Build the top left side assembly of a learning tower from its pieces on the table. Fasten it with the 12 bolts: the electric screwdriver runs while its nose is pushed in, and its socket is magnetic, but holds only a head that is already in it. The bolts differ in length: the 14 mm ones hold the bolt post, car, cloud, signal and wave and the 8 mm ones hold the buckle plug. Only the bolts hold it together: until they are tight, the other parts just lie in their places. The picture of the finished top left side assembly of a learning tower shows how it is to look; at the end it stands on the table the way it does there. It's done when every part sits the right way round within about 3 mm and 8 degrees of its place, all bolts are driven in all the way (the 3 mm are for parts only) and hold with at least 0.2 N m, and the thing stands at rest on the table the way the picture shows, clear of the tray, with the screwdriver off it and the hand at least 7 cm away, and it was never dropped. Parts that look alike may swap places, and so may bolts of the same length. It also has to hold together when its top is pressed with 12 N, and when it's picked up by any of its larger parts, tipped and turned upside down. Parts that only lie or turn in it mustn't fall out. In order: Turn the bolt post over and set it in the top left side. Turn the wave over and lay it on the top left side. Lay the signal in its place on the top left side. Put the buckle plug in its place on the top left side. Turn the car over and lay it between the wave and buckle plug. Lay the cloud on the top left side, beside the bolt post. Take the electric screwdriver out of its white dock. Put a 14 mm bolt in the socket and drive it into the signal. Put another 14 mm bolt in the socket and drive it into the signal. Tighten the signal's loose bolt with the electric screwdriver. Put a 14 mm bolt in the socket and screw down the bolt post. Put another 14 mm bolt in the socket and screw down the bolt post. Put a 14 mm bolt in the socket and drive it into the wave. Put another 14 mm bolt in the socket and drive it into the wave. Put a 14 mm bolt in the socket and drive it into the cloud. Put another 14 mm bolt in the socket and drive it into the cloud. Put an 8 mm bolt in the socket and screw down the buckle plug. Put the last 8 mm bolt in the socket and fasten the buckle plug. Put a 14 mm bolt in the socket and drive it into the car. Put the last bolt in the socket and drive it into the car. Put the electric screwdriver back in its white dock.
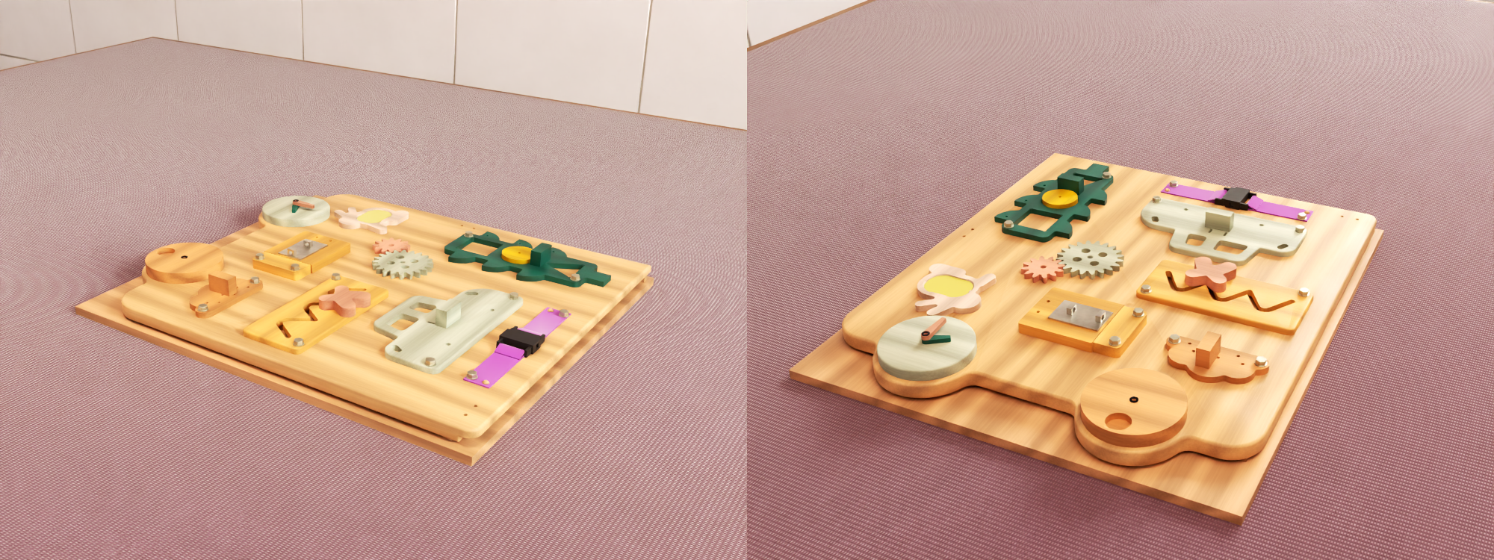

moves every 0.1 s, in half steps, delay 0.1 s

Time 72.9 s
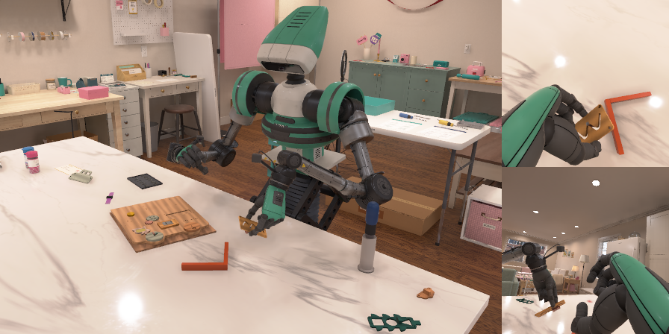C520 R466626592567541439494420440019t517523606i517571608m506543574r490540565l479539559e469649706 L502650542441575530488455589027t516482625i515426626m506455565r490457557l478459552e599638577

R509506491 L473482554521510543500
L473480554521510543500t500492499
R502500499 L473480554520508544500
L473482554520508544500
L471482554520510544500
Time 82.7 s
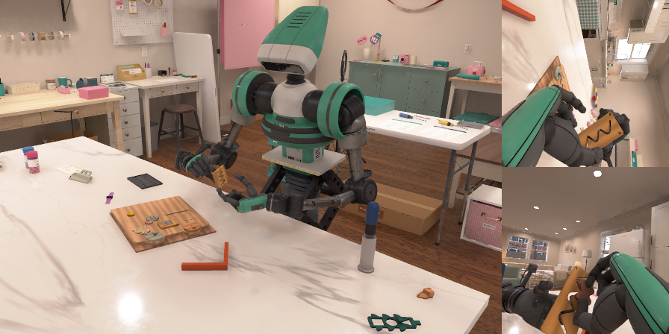C520 R474631585569544442494424435009t518529607i518562608m506545563r490543556l478542551e471651702 L485635579432458560573455551040t515491625i514416626m506456574r490460564l478460559e599655619

Ll501501501
hold
hold
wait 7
R498502501502502499500 L503498496497500499500
R492506506507508501500 L507494488491502495500
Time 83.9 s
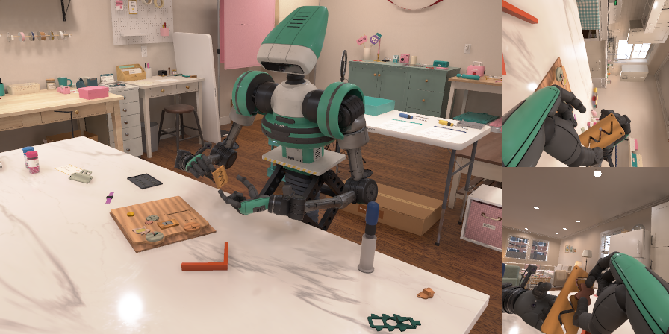C520 R474631585569544442494424435009t518529607i518562608m506545563r490543556l478542551e471651702 L486636578432458560573455551040t515491625i514416626m506456574r490460566l479461560e600655619

R484512512514514502500 L513488476481504489500
R476522519522524505500 L520480459469508482500
R467528523530532507500 L525472447458512478500
R462532528535536507500 L528468444452512475500
R461534528538538508500 L527468442449512474500
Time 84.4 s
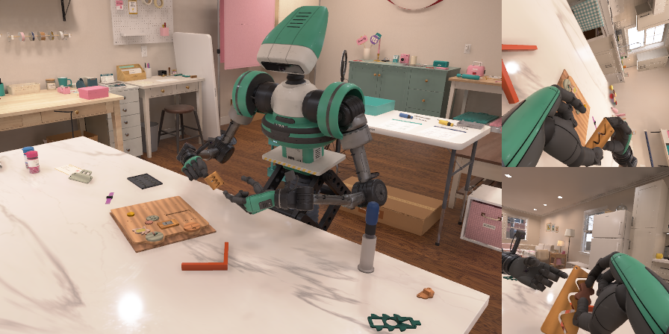C520 R467637589554558439482438424009t518529607i518562608m506545563r490543556l478542551e468648712 L491632569432486572570459558040t515491625i514416626m506456574r490460566l479461560e604651605

R461534528538538508500 L529468441449512474500
R458534528538538508500 L529468441449512474500
R455536527538540508500 L528468444451512473500
R455536527538540508500 L528468444450512471500
R455536527539540507500 L526468445448514472500
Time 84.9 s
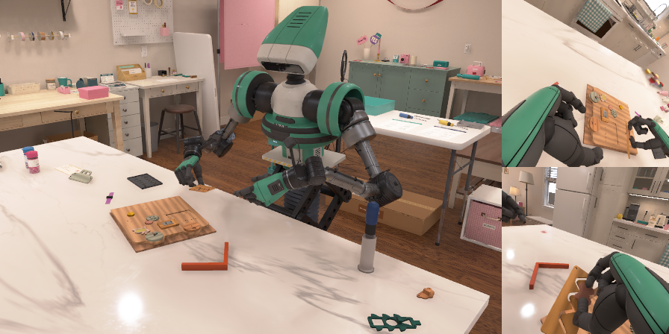C520 R455648597529581449457463418009t518529607i518562608m506545563r490543556l478542551e465644721 L499626554444537574568470567040t515491625i514416626m506456574r490460566l479461560e608638580

R457538526539540507500 L527466446449514474500
R456538524539540507500 L525468447449512474500
R456538524540540509500i501495498 L525470447449512474500
R456538524540540509500 L525470447449512474500
R456538524539538507500 L525470447451512473500
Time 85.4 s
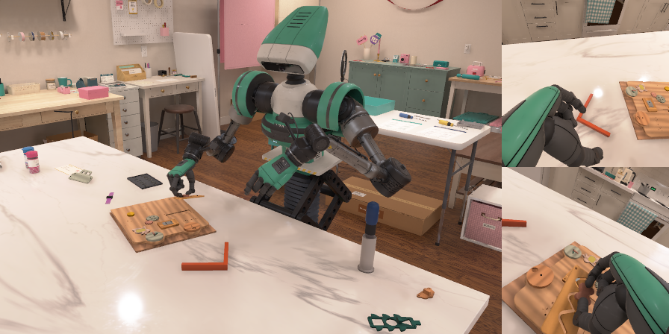C520 R442659605507596474430486430009t518530607i518562608m506545563r490543556l478542551e468647714 L507619538467580551571485569040t515491625i514416626m506456574r490460566l479461560e607621565

R461540521535534507500i501494497 L523472448451512473500
R470540517528526506500 L524474450449512474500
R483540511520516504500 L524476454452512475500
R491534504512510501500 L522478463458510478500
R496524502 L514484473470506484500
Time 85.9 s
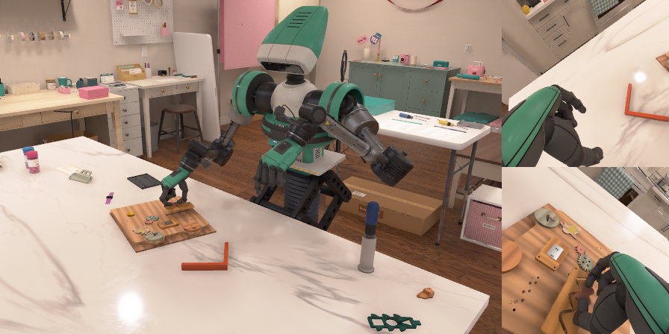C520 R433670610499600497415498447009t518530607i518562608m506545563r490543556l478542551e467649705 L515613523494599512576497565040t515491625i514416626m506456574r490460566l479461560e605609558

R500516500 L507492483482504491500
L504496494491502495500
L502498499
L500498500500500500500
L500500500
hold
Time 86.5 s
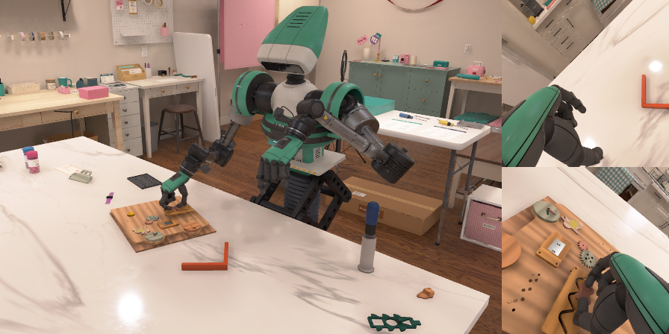C520 R433673610499600499415498448009t518530607i518562608m506545563r490543556l478542551e468649704 L517611520500600500578500563040t515491625i514416626m506456574r490460566l479461560e605607557

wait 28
R500500500500498500500
R500504500501496497500
R499508498502496495500
R497508499502496495500
R499504498500496496500
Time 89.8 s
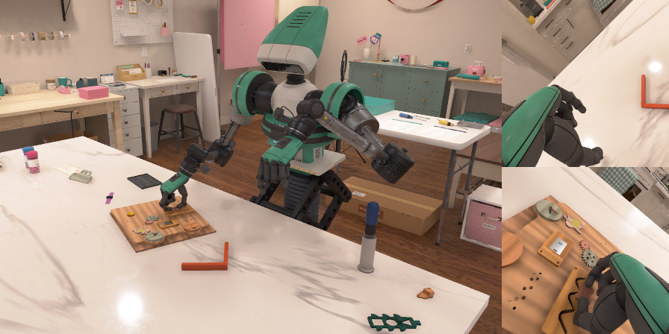C520 R433674609501600500416501446009t518530607i518562608m506545563r490543556l478542551e467649704 L517611520500600500578500563040t515491625i514416626m506456574r490460566l479461560e605607557

Rt499504498
R500500500
hold
hold
hold
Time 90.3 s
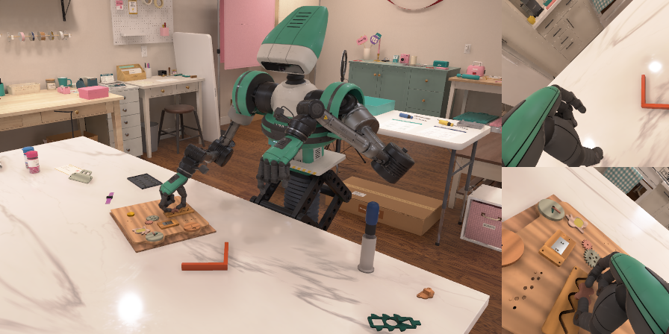C520 R433674609502600499417502445009t517530607i518562608m506545563r490543556l478542551e467649704 L517611520500600500578500563040t515491625i514416626m506456574r490460566l479461560e605607557

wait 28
R500504500
R500506500501502497500
R500506500
Rt501505497i501493497
R500502500
R500504500
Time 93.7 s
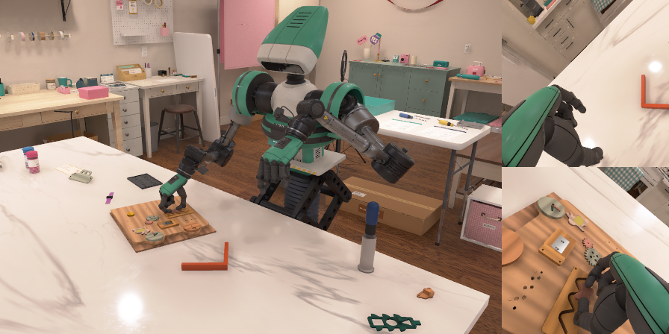C520 R433675609504600500416503446008t517530607i518561608m506545563r490543556l478542551e467649704 L517611520500600500578500563040t515491625i514416626m506456574r490460566l479461560e605607557

hold
hold
hold
Rt500502500
Ri501495499
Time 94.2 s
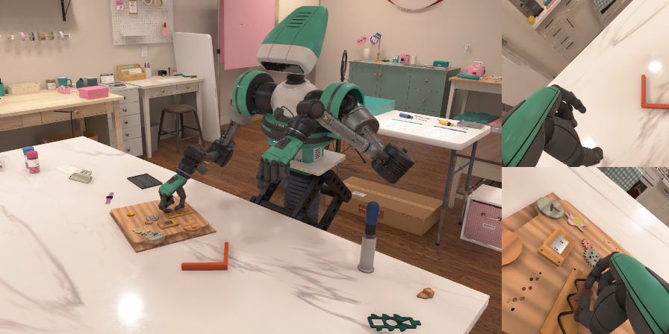C520 R432675609504600500416503446003t518534604i518559607m506545563r490543556l478542551e467649704 L517612520500600500578500563040t515491625i514416626m506456574r490460566l479461560e605607557

Rt500501501
Rt500501500i501495498
Rt500502500i501494498
hold
Ri501494498
Rt500501500
Ri501493497
hold
Rt500501500
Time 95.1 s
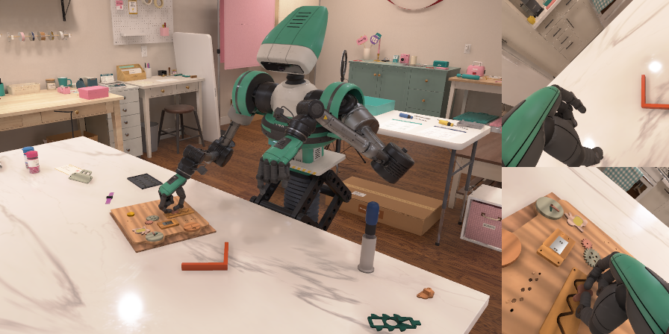C520 R432675609503600500416503446000t518538604i518558608m506545563r490543556l478542551e467649704 L517612520500600500578500563040t515491625i514416626m506456574r490460566l479461560e605607557

hold
hold
hold
Ri501494498
hold
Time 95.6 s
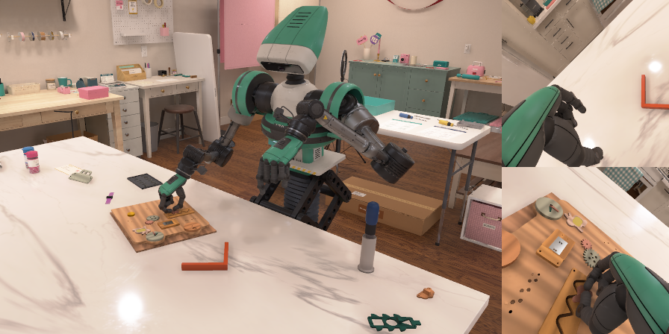C520 R432675609503600500416503446000t518539604i519556607m507545563r490543556l478542551e467649704 L517612520500600500578500563040t515491625i514416626m506456574r490460566l479461560e605607557

hold
Rt500501501
Ri501494497
Rt500501500
Rt500501500
hold
Ri501494498
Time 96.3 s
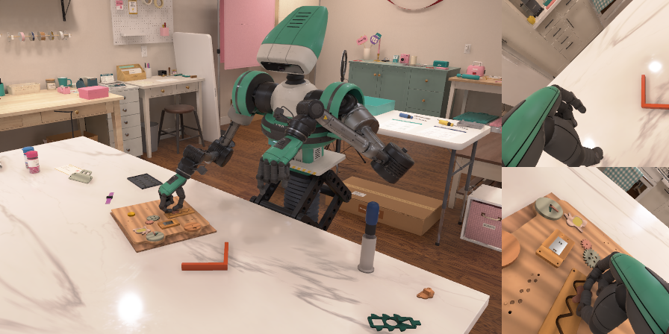C520 R432675609503600500416503446000t518540604i519556607m507545563r490543556l478542551e467649704 L517612520500600500578500563040t515491625i514416626m506456574r490460566l479461560e605607557

R505502502503500501500
R503502501505500502500i501494498
R502502499505498502500t500501500
R503504501
Ri501495498
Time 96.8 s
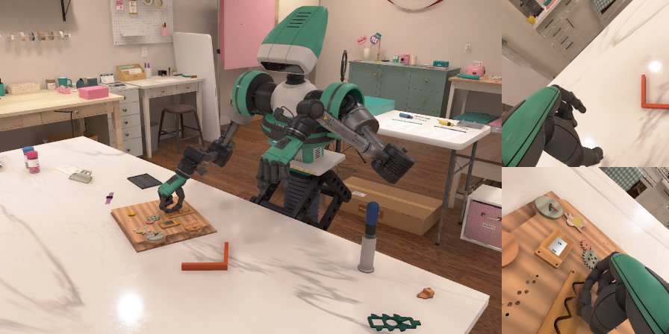C520 R431675609502600502416503446000t518541604i519553607m507545563r490543556l478542551e466649703 L517612520500600500578500563040t515491625i514416626m506456574r490460566l479461560e605607557

R504504503t500501500
hold
hold
R504504500t500501500
R505504502i501495497
R505504502
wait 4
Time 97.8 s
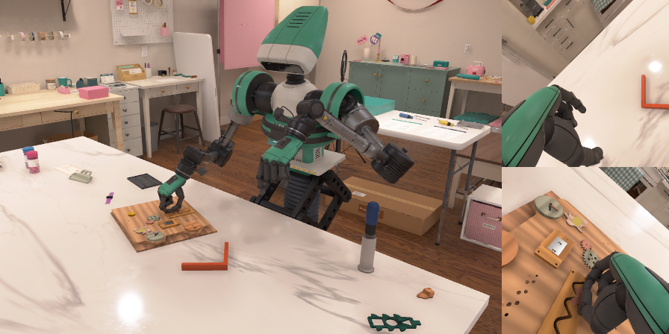C520 R431675609502600502416503446000t517542604i520553607m506545563r490543556l478542551e466649703 L517611520500600500578500563040t515491625i514416626m506456574r490460566l479461560e605607557

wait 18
Rt501501500
Rm500500501l500500501
Rt501498501i500499499m500499505r500498504l500499503
R505502502t500496502i499503500m500498508r500497507l500499505
Rt500495503i499504501m500500506r500499506l501498507
Rt499495503i499504500m500500506r500499506l501498506
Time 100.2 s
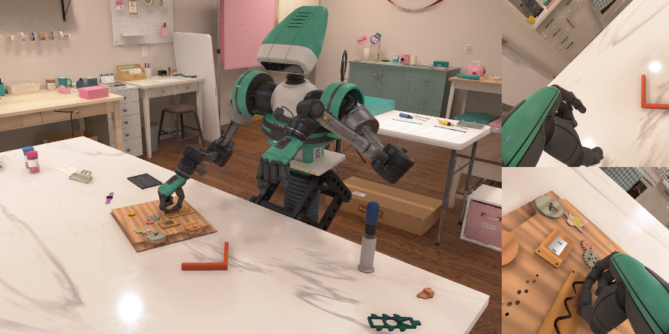C520 R431675609502600502416503446000t518541604i519554607m507544567r490541560l478541554e466649703 L517611520500600500578500563040t515491625i514416626m506456574r490460566l479461560e605607557

Rm500500505
Rt500493502i499504500
Rt500489503i499509500r500500501
Rt500485502i499511500
R500502500t500488503
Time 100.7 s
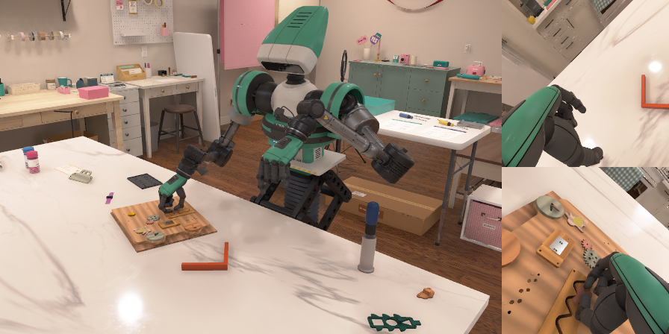C520 R432675609502600502416503445003t517534605i518561608m507544575r490540566l478539560e466649703 L517611520500600500578500563040t515491625i514416626m506456574r490460566l479461560e605607557

Rt500493501
hold
hold
R500498500t500500501
R500486500t499499501i499501500
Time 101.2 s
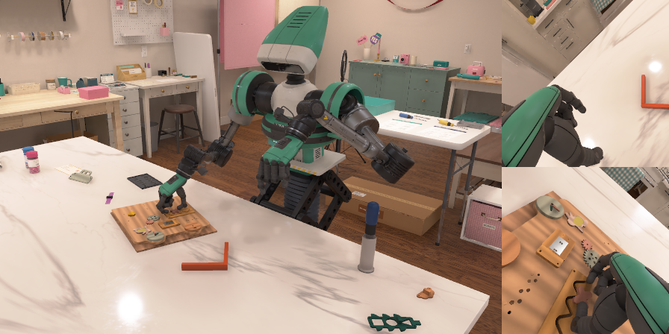C520 R432675609502600503416504445018t517523606i517570608m507544575r490540566l479539560e466649703 L517611520500600500578500563040t515491625i514416626m506456574r490460566l479461560e605607557

R500470500
R500460500t500499500i500502500
R500458500i500501500
R498468501
R500484500
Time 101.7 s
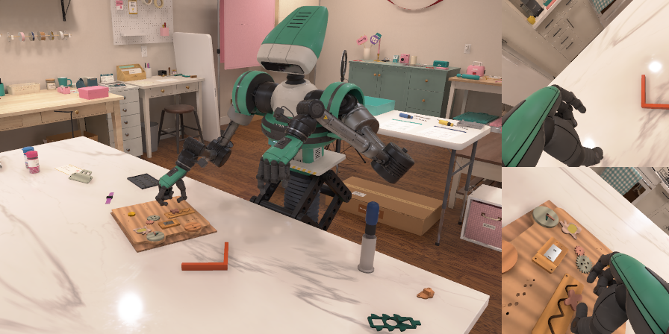C520 R432666609502600502416503445020t517522607i517571608m507544575r490540566l479539560e464648700 L517611520500600500578500563040t515491625i514416626m506456574r490460566l479461560e605607557

R500496500
hold
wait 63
B500502500
B499506500
B498511500
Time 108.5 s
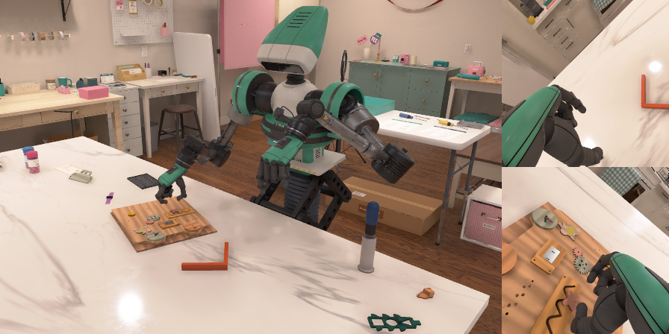C520 R432666609502600503416503445020t517522607i517571608m507544575r490540566l479539560e465648700 L517611520500600500578500563040t515491625i514416626m506456574r490460566l479461560e605607557

B498516500
B498522500
B497528500
B496533500
B495537500
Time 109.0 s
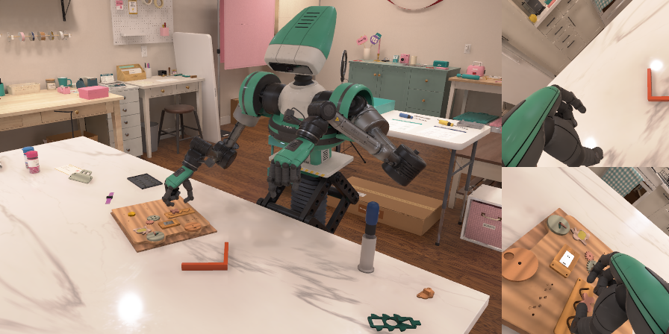C520 R440666603502600502416503445020t517522607i517571608m507544575r490540566l479539560e473648694 L525611514500600500578500563040t515491625i514416626m506456574r490460566l479461560e613607551

B494542500
B494546500
B494549500
B494552500
B493554500
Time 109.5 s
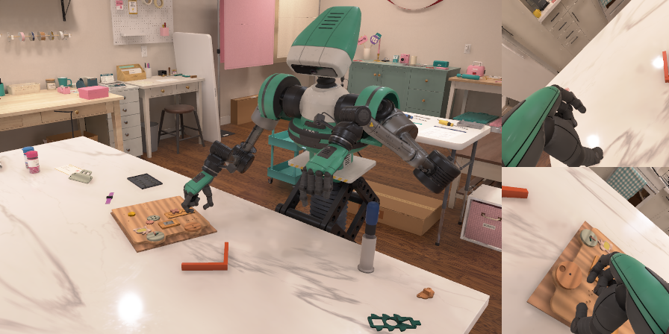C520 R460666590502600503416503445020t517522607i517571608m507544575r490540566l479539560e492648681 L545611500500600500578500563040t515491625i514416626m506456574r490460566l479461560e633607538

B493556500
B493558500
B493559500
B493558500
B493558500
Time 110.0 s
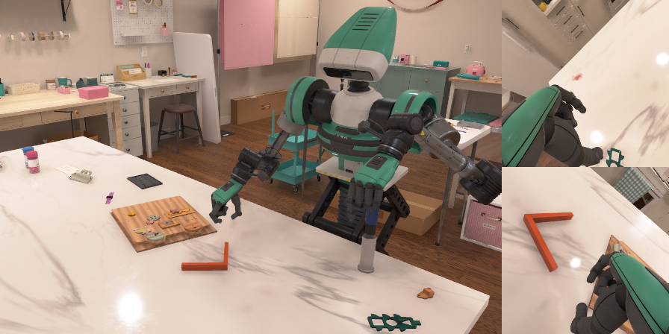C520 R485666572502600503416503445020t517522607i517571608m507544575r490540566l479539560e517648663 L570611483500600500578500563040t515491625i514416626m506456574r490460566l479461560e658607520

B493557500
B493556500
B493554501
B493551501
B494548500
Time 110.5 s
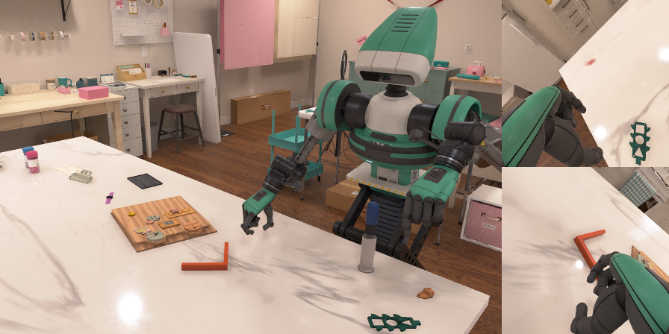C520 R510666554502600503416503445020t517522607i517571608m507544575r490540566l479539560e543648645 L596612465500600500578500563040t515491625i514416626m506456574r490460566l479461560e683607502

B495544500
B495540500
B495536500
B496531500
B497526500
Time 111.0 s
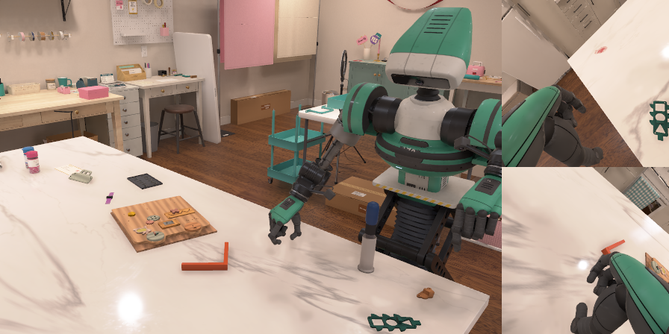C520 R530666541502600503416503445020t517522607i517571608m507544575r490540566l479539560e562648632 L615612451500600500578500563040t515491625i514416626m506456574r490460566l479461560e703607489

B498521500
B498515500
B499509500
hold
hold
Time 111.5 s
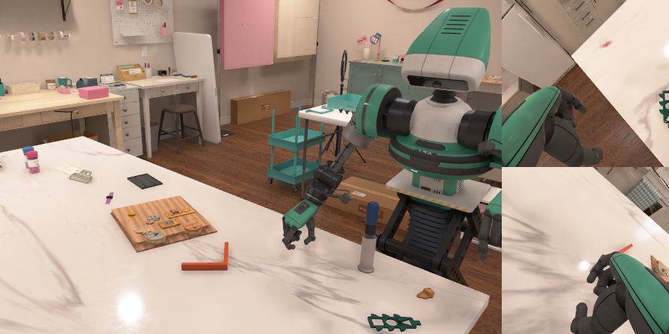C520 R538666535502600503416503445020t517522607i517571608m507544575r490540566l479539560e570648626 L623612445500600500578500563040t515491625i514416626m506456574r490460566l479461560e711607483

hold
hold
hold
hold
hold
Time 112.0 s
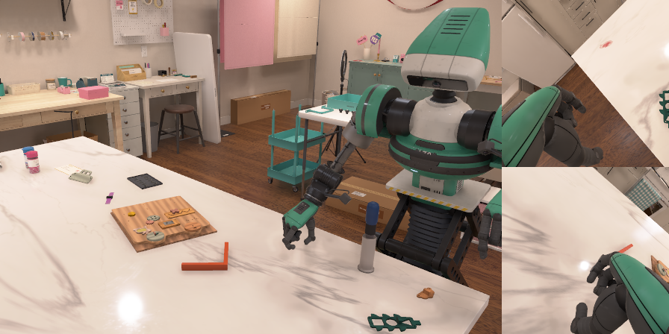C520 R538666535502600503416503445020t517522607i517571608m507544575r490540566l479539560e570648626 L623611445500600500578500563040t515491625i514416626m506456574r490460566l479461560e711607483

hold
hold
hold
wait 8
L500500500500502500500
L497506504500508500500
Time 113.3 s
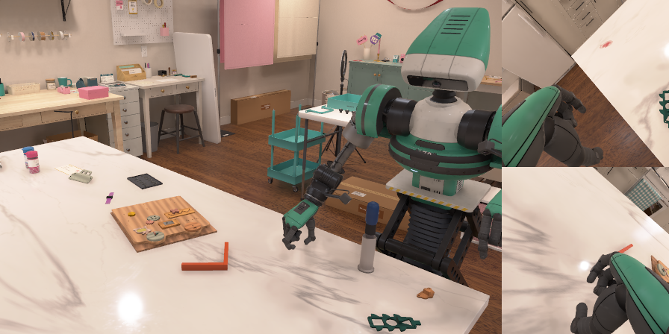C520 R538666535502600503416503445020t517522607i517571608m507544575r490540566l479539560e570648626 L623611446500600500578500563040t515491625i514416626m506456574r490460566l479461560e711607483

L493514508498516501500
L487526515496530502500
L483536520496544502500
L479540521496552502500
L478544522495556503500
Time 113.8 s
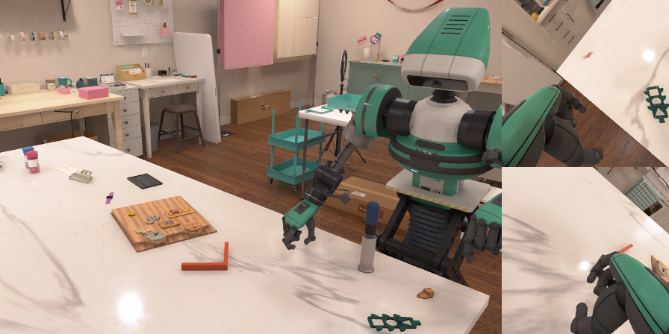C520 R538666535502600503416503445020t517522607i517571608m507544575r490540566l479539560e570648626 L619619449499600498594502535040t515491625i514416626m506456574r490460566l479461560e712610485

L476546523496556504500
L477546525497556504500
L478548524495556503500
L478548522495556503500
L478548522495556503500
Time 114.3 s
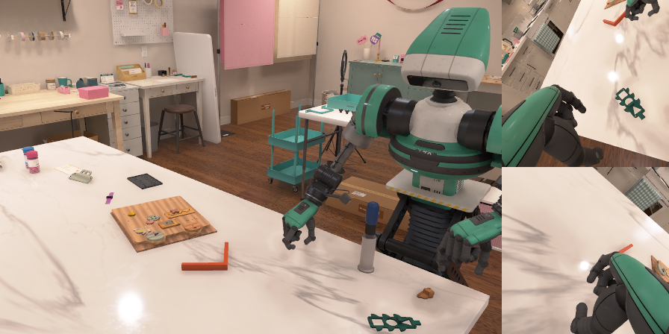C520 R538666535502600503416503445020t517522607i517571608m507544575r490540566l479539560e570648626 L613631455495600495599505488040t515491625i514416626m506456574r490460566l479461560e709615486

L477546525495556503500
L477546525495556503500
L476546523496558502500t500498500i501502500
L476544523496558502500t500497500i501504500m500500499
L476542523495556503500t500488499i501512499m500500497r500500498l500499498
